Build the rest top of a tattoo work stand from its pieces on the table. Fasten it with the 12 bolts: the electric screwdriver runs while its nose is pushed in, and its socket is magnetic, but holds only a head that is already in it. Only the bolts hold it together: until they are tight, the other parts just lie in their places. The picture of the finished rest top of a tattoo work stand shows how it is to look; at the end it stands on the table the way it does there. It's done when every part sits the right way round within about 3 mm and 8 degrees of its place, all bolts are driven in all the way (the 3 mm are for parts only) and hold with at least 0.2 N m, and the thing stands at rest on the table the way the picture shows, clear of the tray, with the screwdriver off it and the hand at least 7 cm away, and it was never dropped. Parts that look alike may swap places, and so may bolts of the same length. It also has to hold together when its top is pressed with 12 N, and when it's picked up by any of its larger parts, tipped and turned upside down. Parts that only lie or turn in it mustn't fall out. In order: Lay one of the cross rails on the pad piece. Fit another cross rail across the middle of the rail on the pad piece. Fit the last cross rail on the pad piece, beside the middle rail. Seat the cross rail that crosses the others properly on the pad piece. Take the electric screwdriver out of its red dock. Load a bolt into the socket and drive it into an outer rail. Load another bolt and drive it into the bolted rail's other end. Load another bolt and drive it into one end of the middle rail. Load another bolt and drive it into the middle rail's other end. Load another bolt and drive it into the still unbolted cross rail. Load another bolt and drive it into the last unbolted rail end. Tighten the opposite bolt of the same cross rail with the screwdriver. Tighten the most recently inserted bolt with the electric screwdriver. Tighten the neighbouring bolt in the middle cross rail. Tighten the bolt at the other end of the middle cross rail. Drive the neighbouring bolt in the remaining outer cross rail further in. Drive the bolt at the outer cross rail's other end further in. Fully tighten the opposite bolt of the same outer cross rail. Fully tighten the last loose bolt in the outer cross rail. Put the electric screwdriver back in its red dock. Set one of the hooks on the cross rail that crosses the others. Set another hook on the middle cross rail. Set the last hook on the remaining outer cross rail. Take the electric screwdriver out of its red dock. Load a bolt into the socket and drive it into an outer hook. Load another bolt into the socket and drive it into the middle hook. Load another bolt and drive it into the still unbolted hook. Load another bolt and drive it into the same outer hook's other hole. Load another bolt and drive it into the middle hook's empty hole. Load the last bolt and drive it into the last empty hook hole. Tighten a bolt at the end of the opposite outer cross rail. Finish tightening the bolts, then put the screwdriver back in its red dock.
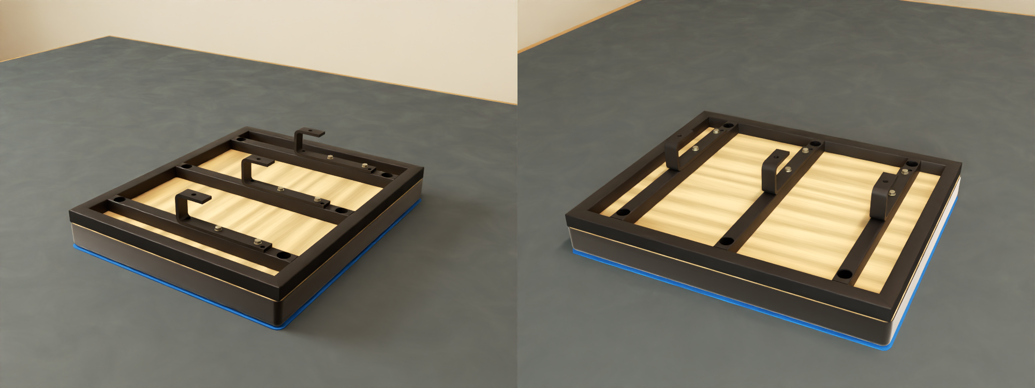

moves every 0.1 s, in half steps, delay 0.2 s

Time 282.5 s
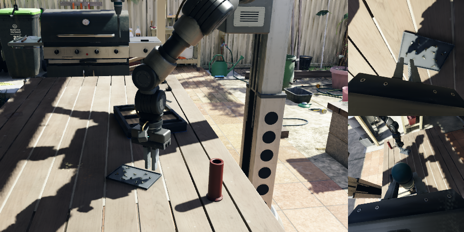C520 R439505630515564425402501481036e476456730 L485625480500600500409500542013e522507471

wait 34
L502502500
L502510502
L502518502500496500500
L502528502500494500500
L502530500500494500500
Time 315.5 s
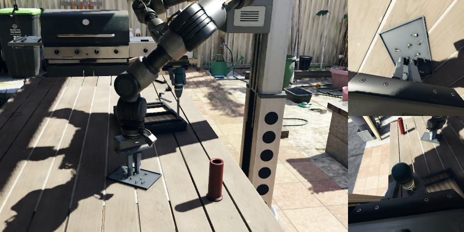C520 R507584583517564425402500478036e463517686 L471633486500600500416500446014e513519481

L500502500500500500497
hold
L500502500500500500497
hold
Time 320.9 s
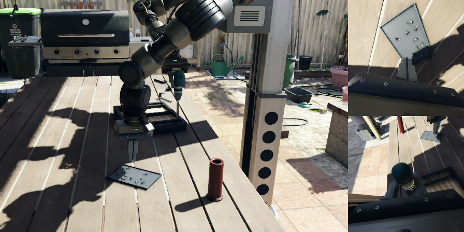C520 R506587583517564425402500478036e463520687 L467622494486599506405489471002e519511474

L466486583499578548500e521502489
L466484583495576550500
R500506502 L466482583490574553500
L467482580484572557500
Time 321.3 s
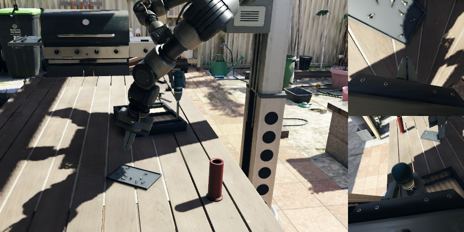C520 R506587583517564425402500478036e463520687 L461620508466592517408463516002e522511472

R500508502 L469482580480568560500
R500508502 L469482580476564562500
L470480582472560564500e489538521
R498508504 L470482582468558566500
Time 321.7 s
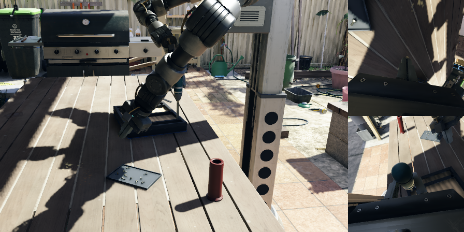C520 R506587584517564425402500478036e464520687 L455616524445578529445440558002e524515473

L467482580465554569500
L467482580463548569500
L470480582459542571500
L471480580457538573500
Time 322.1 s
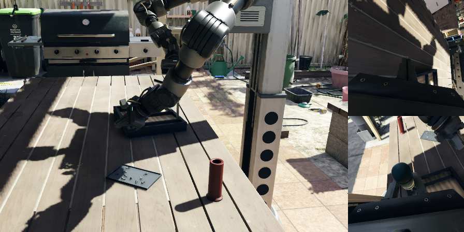C520 R506588584517563425402500478036e464520688 L448612542426554540507447584002e521526480

L475480576457532569500
R500508502 L477482568462524563500
L481484551469516548500e495550544
L488490535478510534500
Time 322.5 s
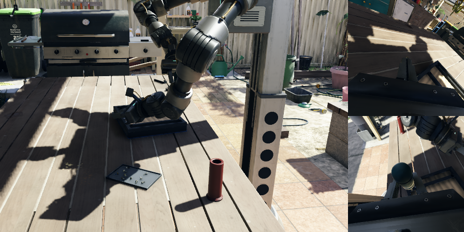C520 R506588584517564425402500478036e464520688 L443608555417533546541479589002e518535488

R500508502 L493494517489506519500
L498498506497502508500
L500500502
R500508500
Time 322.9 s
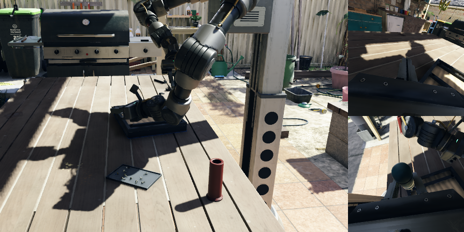C520 R506588584517564425402500478036e464520687 L441606561415521548549500587002e517542494

R502504500
R502496500
R502496500
R500498500
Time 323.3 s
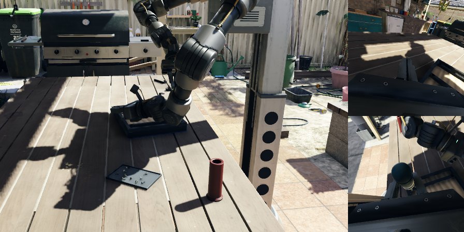C520 R506587584517564425402500478036e464520687 L441606561415521548549500587002e517543495

hold
hold
hold
hold
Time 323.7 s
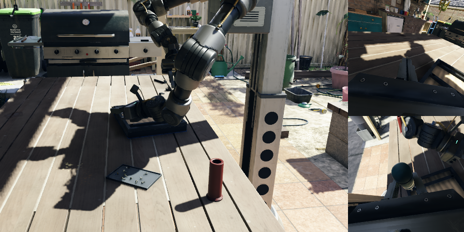C520 R506587583517564425402500478036e463520687 L441606561415521548549500587002e517543495

hold
hold
hold
hold
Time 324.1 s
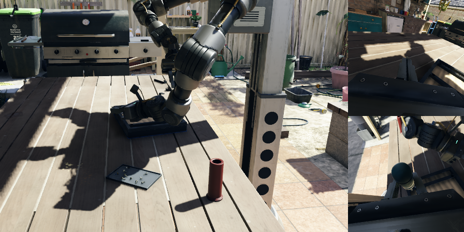C520 R506587583517564425402500478036e463520687 L441606561415521548549500587002e517543495

hold
R500498500
R500494500
R500482500
R500464500
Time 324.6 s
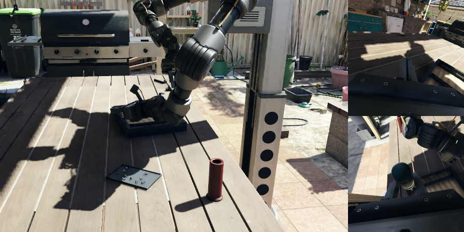C520 R506587584517564425402500478036e463520687 L441606561415521548549500587002e517543495

R500446500e483450491
R498432498
R485426493500504500500
R465428484500508500500
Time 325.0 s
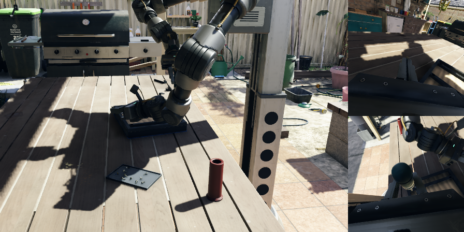C520 R506581584517564425402500478036e462515686 L441606561415521548549500587002e517543495

R442438476502514500500
R417448466502520500500 L500500500
R403462459502526502500e492448476
R395468455500528502500 Le500498498
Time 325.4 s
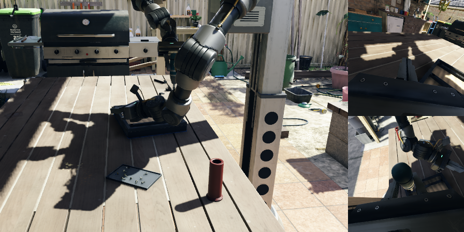C520 R498567580512565425401500485036e458498683 L441606561415521548549500587002e517543495

R395474455500528502500
R391476457500528500500
R395486461500528500500
R391484459498528502500e502486468
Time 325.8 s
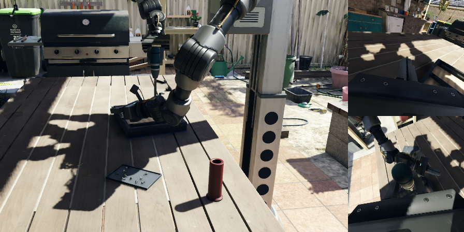C520 R477561571498566425400500503036e457491678 L441606561415521548549500587002e517543495

R395488459498528502500 Le500498498
R399492459498526502500
R413496464498522500500
R434508476498518500500
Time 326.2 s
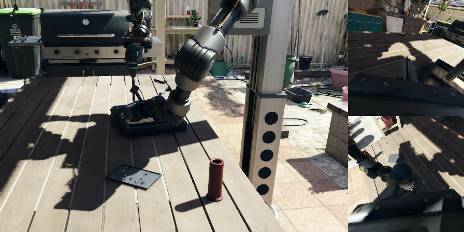C520 R459559564485566426402500520036e458490673 L441607561415521548549500587002e517544494

R457508485498512502500
R480510493498506502500
hold
hold
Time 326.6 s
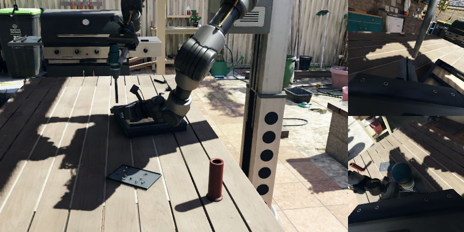C520 R444560558475565428405500532036e459492667 L441606561415521548549500587002e517543495

R502498502
hold
hold
hold
hold
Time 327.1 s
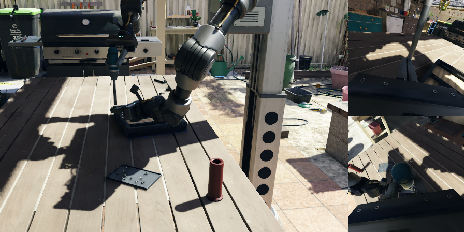C520 R444561558475564428405500532036e459492667 L441606561415521548549500587002e517543495

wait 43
R498498502
R494502502
R488504505
R484506505
R484506505
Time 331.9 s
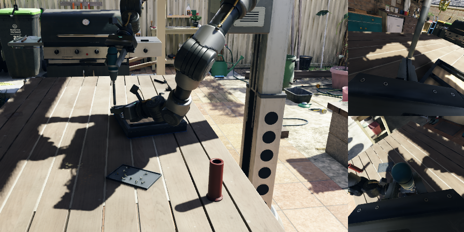C520 R443561558475564428405500532036e459493667 L441606561415521548549500587002e517543495

R492508505
R496508502 L502498500
R500506502
R502506500
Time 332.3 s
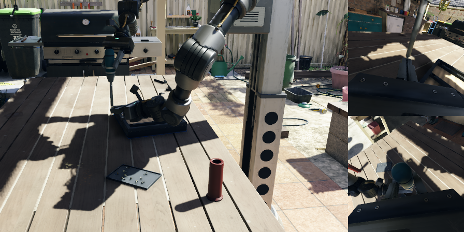C520 R440563559475564428405500532036e459494668 L441606561415521548549500587002e517543495

R502508502 L500498502502500502500
R502508502 L498496502502500506500
R502508502 L498494502505500510500
R502508502 L498494500507500512500
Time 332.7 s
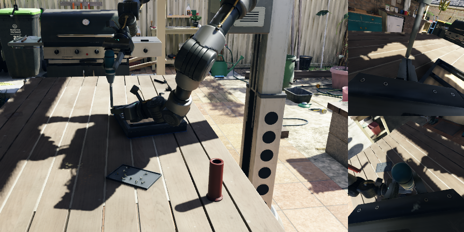C520 R440564559475564428405500532036e459495668 L441607561414520548549500587002e517544495

R502510500 L498494500507500514500
R502512500 L498494500509500515500
L500494502509500515500
R500508502 L502496502507500514500
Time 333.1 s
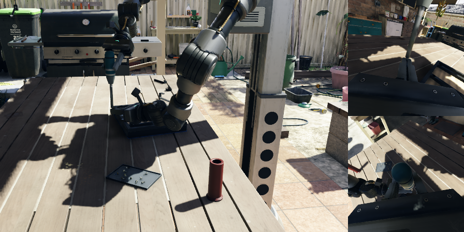C520 R440565558475564427405500532036e459496668 L441607561413513548549500587002e518547497

L500494502505500512500
L500494500505500508500
R500500500
R502498500 L500496500502500504508
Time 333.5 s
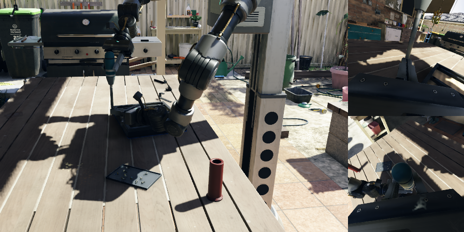C520 R440565559475564427405500532036e459496667 L441607561413504549549500587002e520552501

R502498502
R502500502
R502500502
hold
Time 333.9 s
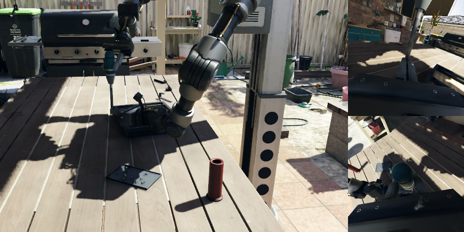C520 R440564559475564427405500532036e459496668 L441606561413502549549500587002e521553502

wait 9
R500498500
R500494500
R500492500
hold
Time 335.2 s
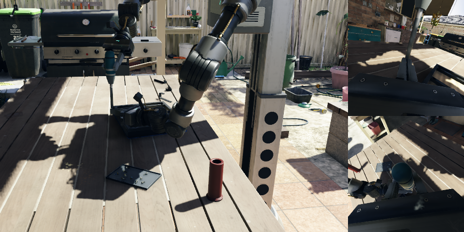C520 R440564559475564427405500532036e459496668 L441606561413502549549500587002e521553502

hold
hold
hold
hold
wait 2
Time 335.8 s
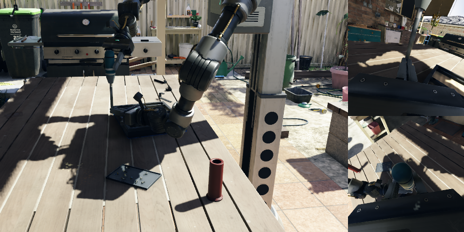C520 R440564558475564428405500532036e459495667 L441606561413502549549500587002e521553502

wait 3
R502498502
L502502500500500498514
L502502500500500498512
R500498502
hold
L502498500
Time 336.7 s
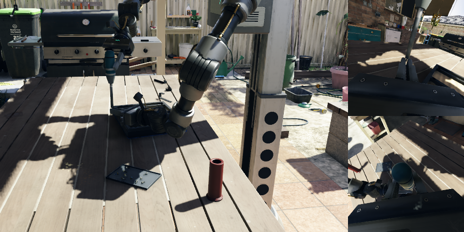C520 R440564558475564428405500532036e459495667 L441606561413502549549500587015e521553502

L508498497
R502496502 L517500491502498498500
R502492502 L529502480506498494500
R508486503 L534504470515498483500
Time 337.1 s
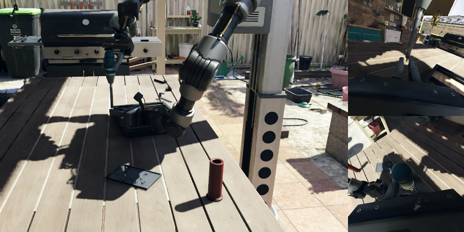C520 R440564559475564428405500532036e459495667 L441606561413502549549499587014e522552501

R523484508500502500500 L535506459530496466500
R541488515498506500500 L531510452545492449500
R560500524498508500500 L527510448556488438500e518448437
R568516529500510500500 L523512448561484432500
